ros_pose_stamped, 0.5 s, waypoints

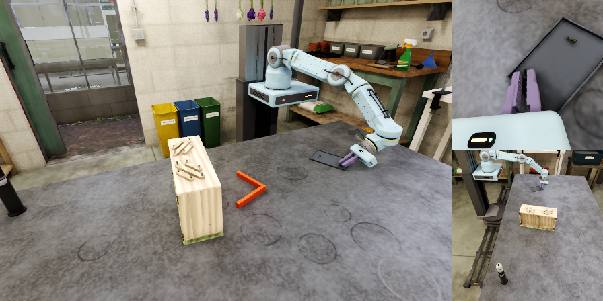R 710 -118 17, -19 -81 -55, -97 23 0, 10. Base. Camera 1276 -854 521, -81 34 -48, 40 92 -2
pose: {position: {x: 0.7096, y: -0.1184, z: 0.0166}, orientation: {x: 0.548, y: -0.690, z: 0.293, w: 0.370}}
gripper: {position: 0.0099}
base: {forward: 0.0000, left: 0.0000, turn_left: 0.000}

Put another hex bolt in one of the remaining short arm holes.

pose: {position: {x: 0.7094, y: -0.1181, z: 0.0163}, orientation: {x: 0.549, y: -0.690, z: 0.293, w: 0.370}}
gripper: {position: 0.0000}
base: {forward: 0.0000, left: -0.0002, turn_left: 0.000}
